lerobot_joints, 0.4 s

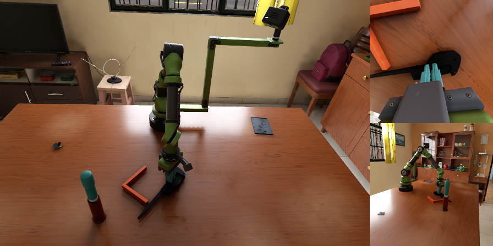R joints -12 32 -10 105 -6 51 111, 417 32 41, 0 0 -100, -81 58 0, 7. Camera 1037 26 797, -79 7 -61, 4 100 5
{"j1.pos": -12.3, "j2.pos": 31.9, "j3.pos": -9.9, "j4.pos": 105.2, "j5.pos": -5.8, "j6.pos": 50.6, "j7.pos": 110.8, "grip.pos": 8}

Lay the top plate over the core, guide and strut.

{"j1.pos": -12.3, "j2.pos": 32.7, "j3.pos": -9.7, "j4.pos": 105.2, "j5.pos": -5.3, "j6.pos": 49.7, "j7.pos": 111.1, "grip.pos": 0}
